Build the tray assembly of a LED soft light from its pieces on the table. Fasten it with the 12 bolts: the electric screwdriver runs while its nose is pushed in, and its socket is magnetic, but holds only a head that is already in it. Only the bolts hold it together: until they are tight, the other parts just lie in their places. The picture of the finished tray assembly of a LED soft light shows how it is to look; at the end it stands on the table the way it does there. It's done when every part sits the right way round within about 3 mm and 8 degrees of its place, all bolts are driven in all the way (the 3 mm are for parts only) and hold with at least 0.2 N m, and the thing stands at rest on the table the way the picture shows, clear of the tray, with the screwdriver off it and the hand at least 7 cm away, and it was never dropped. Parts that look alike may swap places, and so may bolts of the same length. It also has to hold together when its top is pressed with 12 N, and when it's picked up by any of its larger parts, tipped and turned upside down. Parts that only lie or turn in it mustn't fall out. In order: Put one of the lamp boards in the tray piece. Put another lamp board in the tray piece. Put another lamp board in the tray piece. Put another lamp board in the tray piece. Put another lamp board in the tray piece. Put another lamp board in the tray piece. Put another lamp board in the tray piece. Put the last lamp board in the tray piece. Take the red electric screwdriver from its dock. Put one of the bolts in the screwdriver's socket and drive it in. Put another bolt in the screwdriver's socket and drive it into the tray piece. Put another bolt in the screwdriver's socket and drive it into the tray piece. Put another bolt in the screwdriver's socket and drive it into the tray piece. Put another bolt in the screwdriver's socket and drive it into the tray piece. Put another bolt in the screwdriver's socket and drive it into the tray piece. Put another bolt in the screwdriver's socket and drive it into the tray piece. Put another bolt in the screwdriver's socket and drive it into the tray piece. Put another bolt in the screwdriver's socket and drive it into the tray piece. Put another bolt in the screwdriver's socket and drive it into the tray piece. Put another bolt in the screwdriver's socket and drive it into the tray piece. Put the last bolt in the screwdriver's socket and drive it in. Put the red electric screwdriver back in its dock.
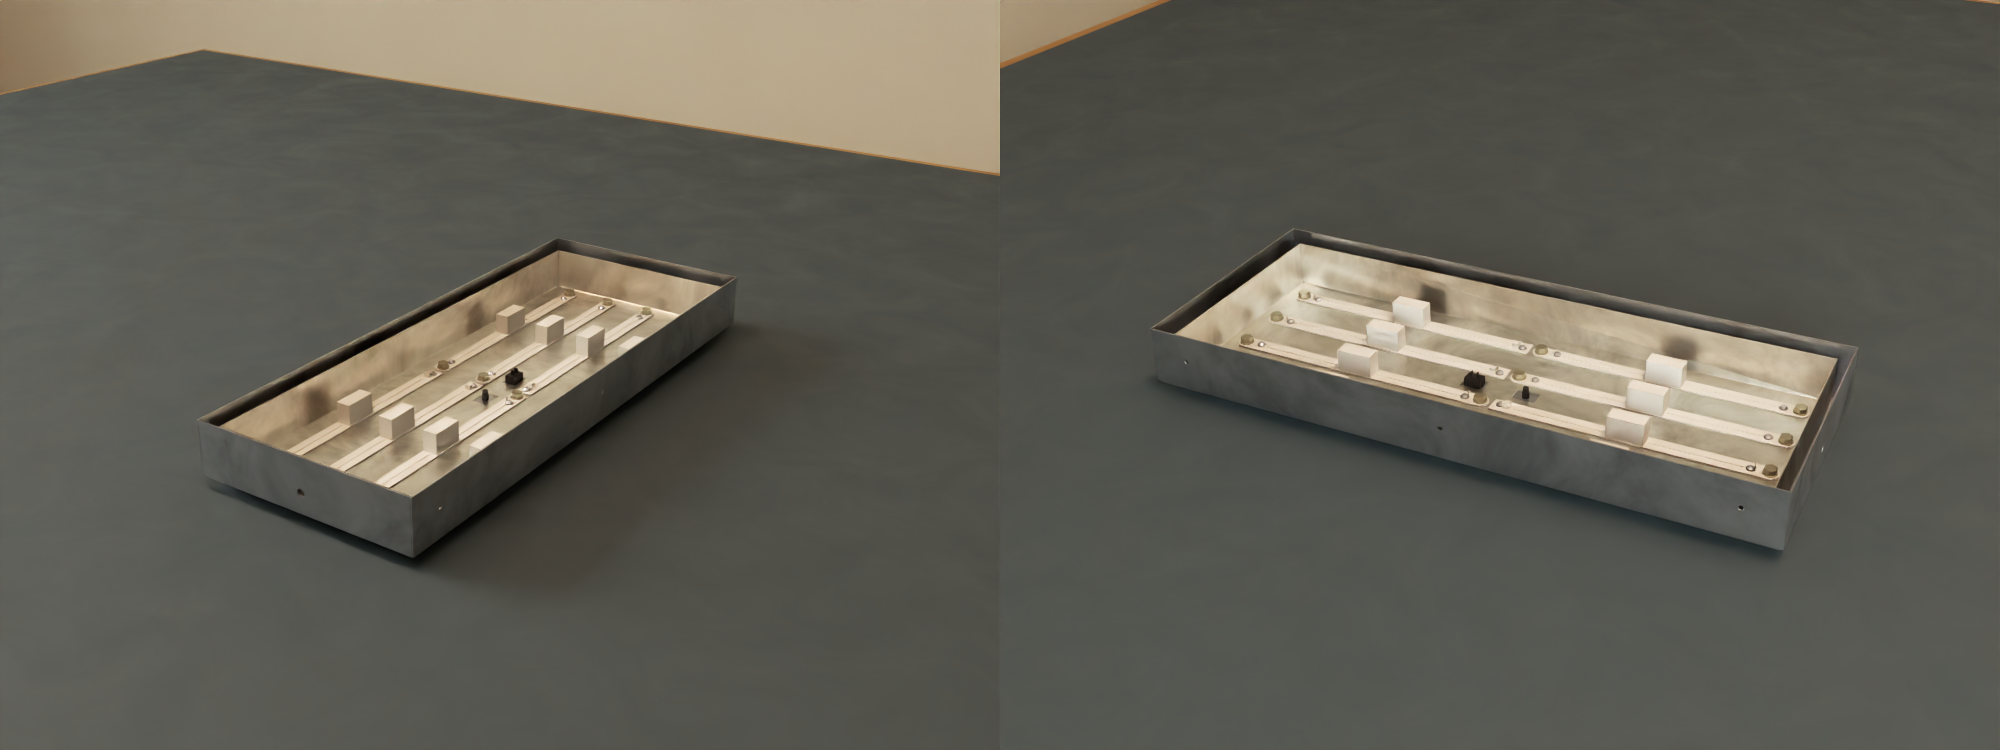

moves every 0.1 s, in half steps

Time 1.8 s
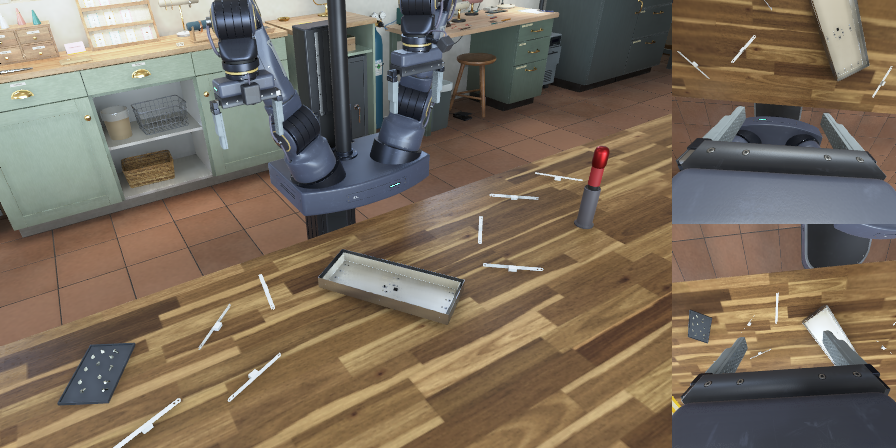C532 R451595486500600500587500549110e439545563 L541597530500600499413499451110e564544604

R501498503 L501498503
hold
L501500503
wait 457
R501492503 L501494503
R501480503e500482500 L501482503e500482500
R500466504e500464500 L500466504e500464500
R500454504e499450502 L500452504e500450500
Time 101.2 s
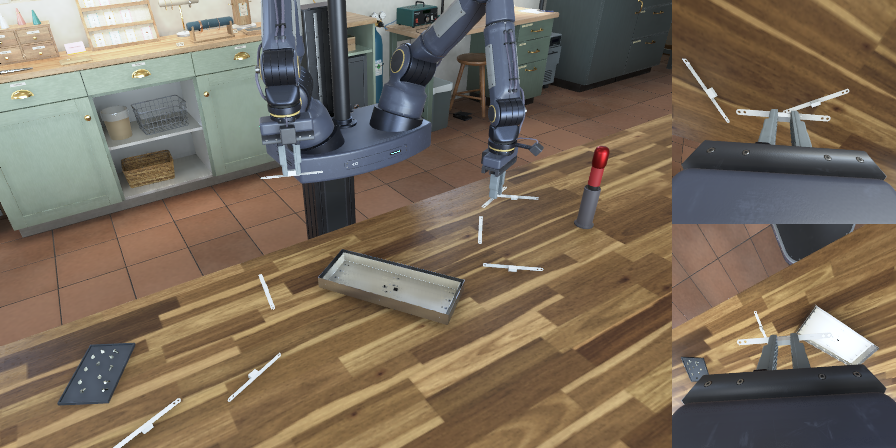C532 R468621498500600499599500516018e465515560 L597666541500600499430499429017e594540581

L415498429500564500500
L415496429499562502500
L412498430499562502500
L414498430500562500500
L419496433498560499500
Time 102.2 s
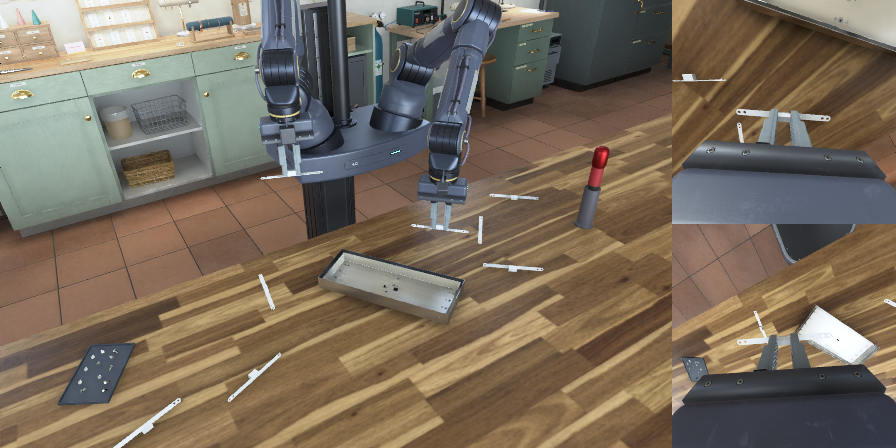C532 R468621498500600499599500516018e465514560 L553666503499600500406499535017e579555558

L452506463500534500500
L475512481499518502500
L490508494
hold
hold
hold
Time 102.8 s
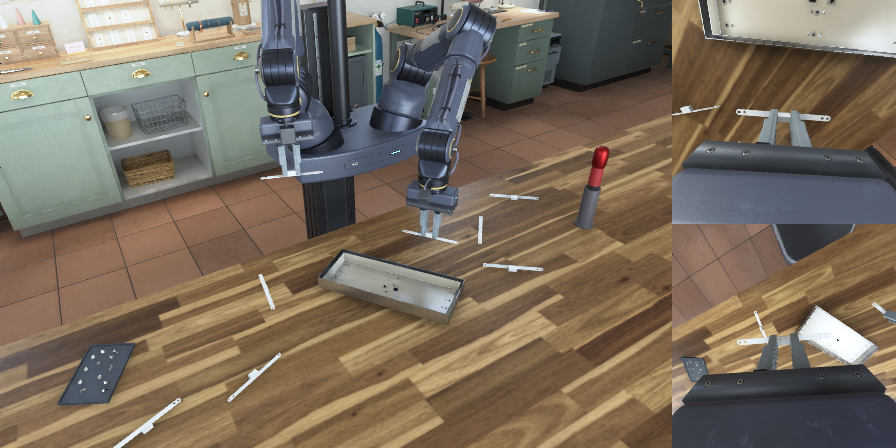C532 R468621498500600500599500516018e465514560 L548667499498600500411499546017e576560554

hold
B500494500
B500482500
B500468500
B500456500
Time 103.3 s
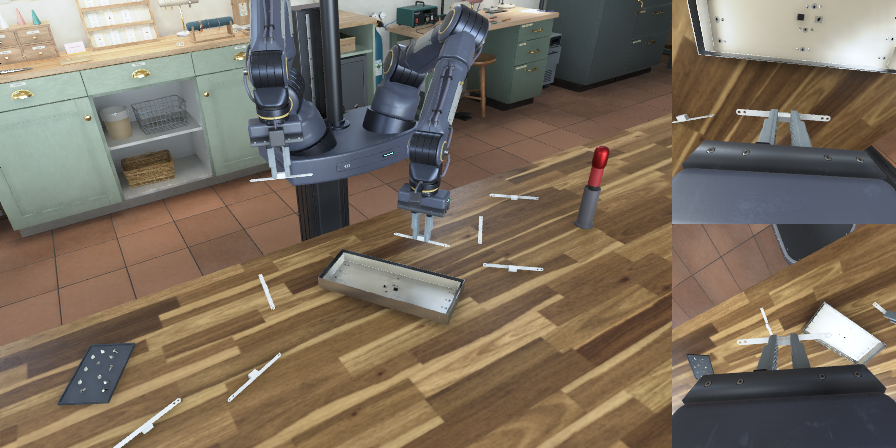C532 R460621494499600499599501516018e459514557 L540667495498600499411498546017e569560551

L496500500501502498500 B500447499
L497500501 B500442499
B500440500
B500444500
B500450499
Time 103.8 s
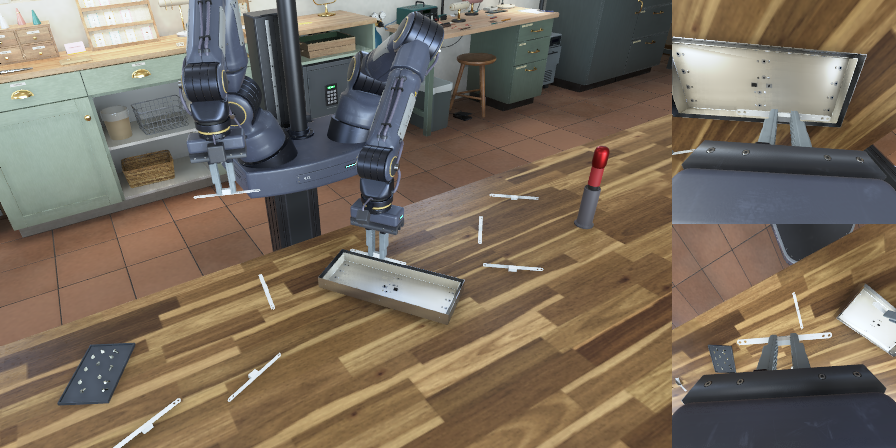C532 R432621479500600500599500516018e432515542 L513668480499600500412499547017e543560536

B500459499
B500472500
B500487500
hold
hold
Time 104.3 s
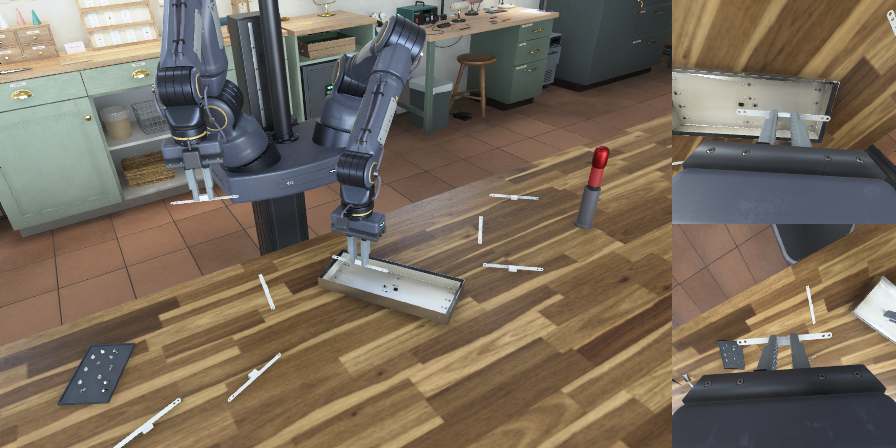C532 R424621474500600499599500516018e422514536 L505667475499600500412499547017e532560530

hold
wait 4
L501498503
hold
hold
L501500503
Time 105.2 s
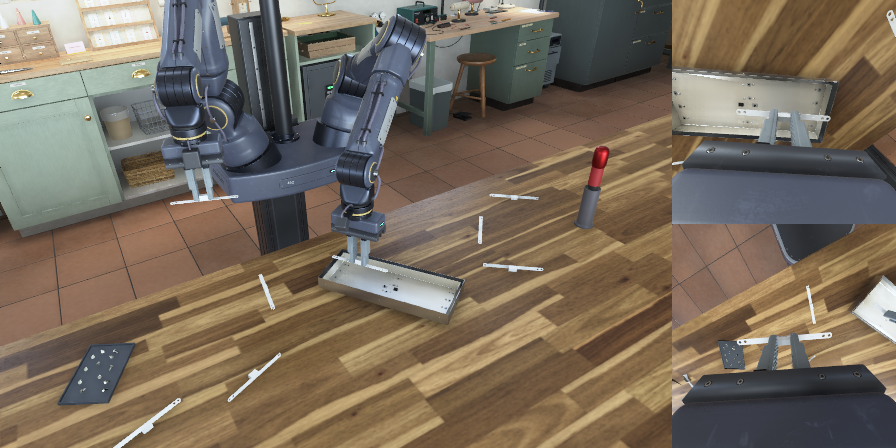C532 R424621474500600500599500516018e421515536 L504667475499600500412499547017e532560530

L501508503
L500520504
L501524503
L501524503
L501514503
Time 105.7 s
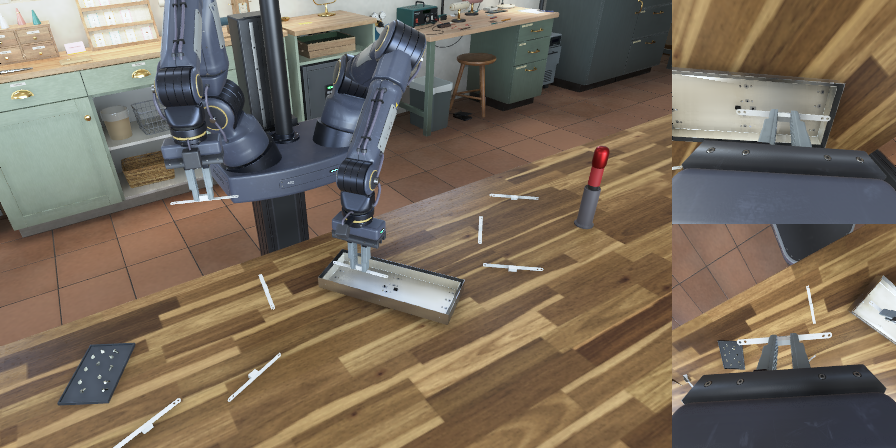C532 R424621474500600500599500516018e421515536 L505672475499600500412499547017e531563528

hold
hold
hold
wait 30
L500508500
L500522500498498499500
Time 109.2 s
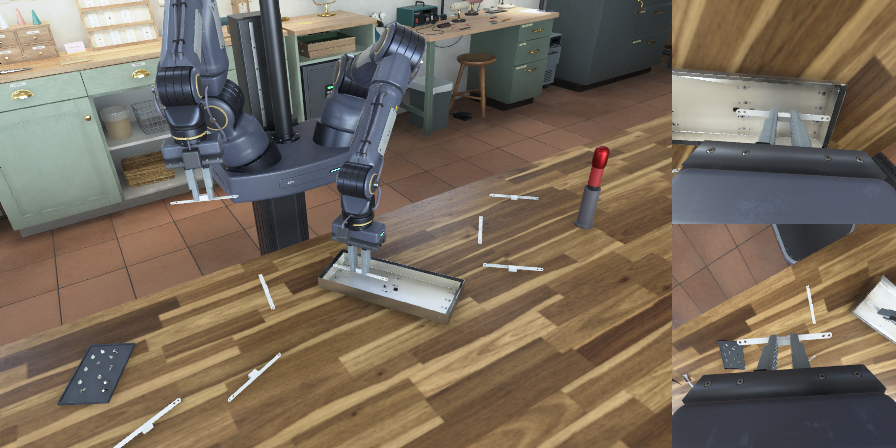C532 R424621474500600500599500516018e421514536 L505675475499600500412499547017e531564528

L502530501
L501532503
L501526503
L502516501500500500500
L502508501
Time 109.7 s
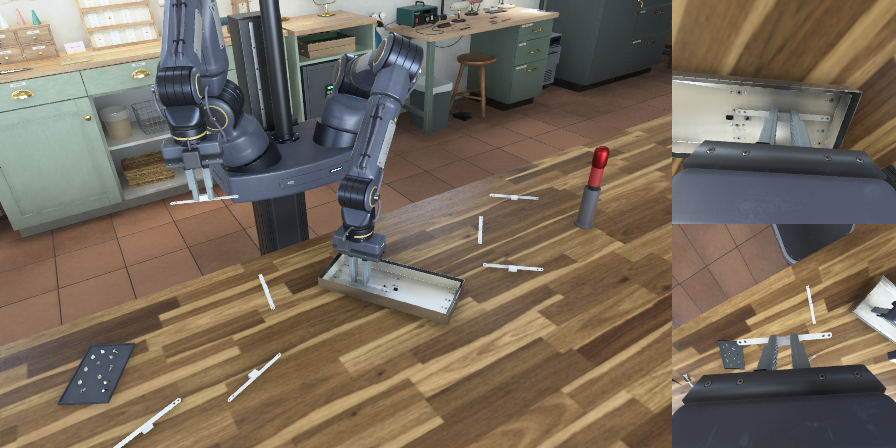C532 R424621474500600500599500516018e421514536 L505682475499600500411499546017e530568525

L502504501
L499502502
L499502502
hold
L499502502
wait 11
L499500502
L498496504
L497494503
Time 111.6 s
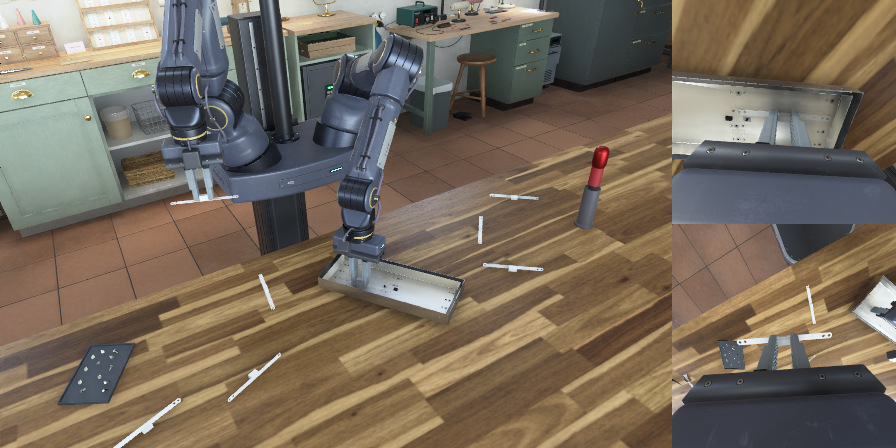C532 R424621474500600500599500516018e422515536 L505682475499600500411499546017e530569525

hold
L499500502
L499502502
L499504502
hold
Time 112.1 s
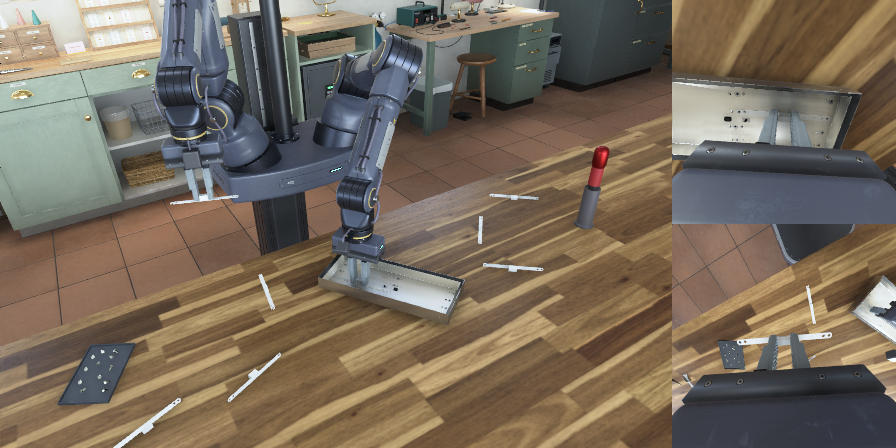C532 R424621474500600500599500516018e421514536 L504682475499600499411499546017e530569525

L501502503
hold
hold
hold
L499500502
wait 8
L499500502500500500514
L499500502500500500513
hold
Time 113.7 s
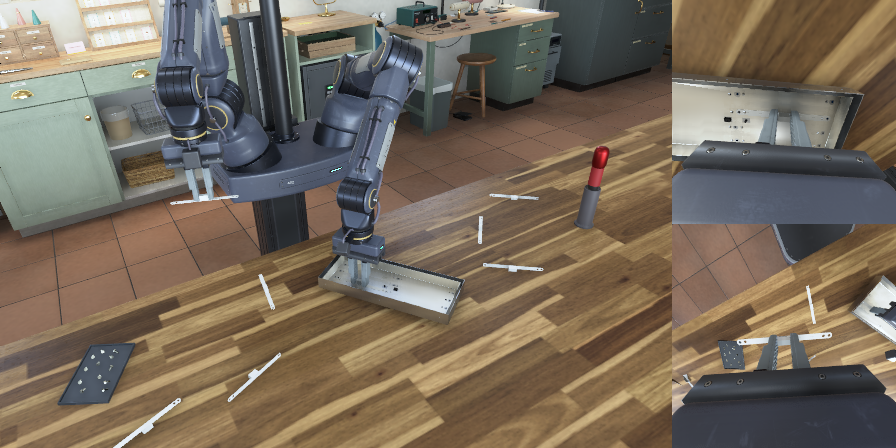C532 R424621474500600500599500516018e421515536 L504682475499600500411499546017e530569525

hold
hold
hold
hold
hold
hold
L501498503
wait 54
R504500502500498500500 L501494503
